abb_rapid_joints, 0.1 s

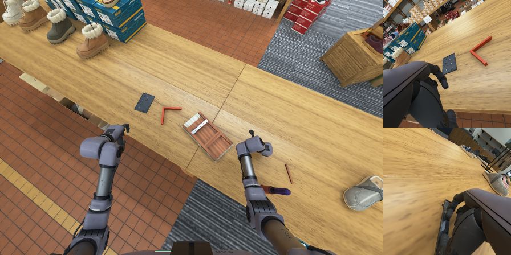R joints 5 6 66 -35 -74 100, 411 -434 761, 0 -3 -100, 0 -100 3, 18, tips 16 24 109, 23 69 109, 5 44 74, -11 40 66, -27 38 59. L joints -8 20 117 15 -70 10, 440 350 930, 0 0 -100, -100 0 0, 27, tips 16 -18 108, 23 -75 110, 5 -44 74, -11 -40 66, -27 -38 59. Torso joints 558. Base. Head 0 69. Camera 216 0 1645, 36 0 -93, 0 -100 0
T_ROB_R: MoveAbsJ [5.3,6.0,65.6,-34.5,-73.8,100.0], vmax, fine, tool0;
T_ROB_R: g_MoveTo 17.8;
T_ROB_R: Set_thumb [15.6,23.7,108.6];
T_ROB_R: Set_index [23.0,69.5,109.5];
T_ROB_R: Set_middle [5.0,43.5,74.0];
T_ROB_R: Set_ring [-11.3,40.3,65.8];
T_ROB_R: Set_little [-27.1,37.7,59.5];
T_ROB_L: MoveAbsJ [-8.0,20.3,116.5,15.2,-70.2,9.5], vmax, fine, tool0;
T_ROB_L: g_MoveTo 26.5;
T_ROB_L: Set_thumb [15.7,-17.8,108.2];
T_ROB_L: Set_index [23.4,-74.8,110.0];
T_ROB_L: Set_middle [5.0,-43.7,73.9];
T_ROB_L: Set_ring [-11.3,-39.7,66.2];
T_ROB_L: Set_little [-27.1,-37.8,59.4];
Set_torso [557.9];
Set_base [0.0,0.0,0.0];
Set_head [0.0,68.7];

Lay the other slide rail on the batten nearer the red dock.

T_ROB_R: g_MoveTo 11.0;
T_ROB_R: Set_thumb [15.6,28.3,108.6];
T_ROB_R: Set_index [23.0,65.0,109.4];
T_ROB_R: Set_middle [5.0,43.6,74.2];
T_ROB_R: Set_ring [-11.4,40.3,65.9];
T_ROB_R: Set_little [-27.1,37.7,59.6];
T_ROB_L: g_MoveTo 26.7;
T_ROB_L: Set_thumb [15.6,-18.0,108.1];
T_ROB_L: Set_index [23.0,-74.9,109.9];
T_ROB_L: Set_middle [5.0,-43.8,73.8];
T_ROB_L: Set_ring [-11.4,-39.7,66.3];
T_ROB_L: Set_little [-27.3,-37.7,59.5];
Set_base [0.0,-0.1,0.0];
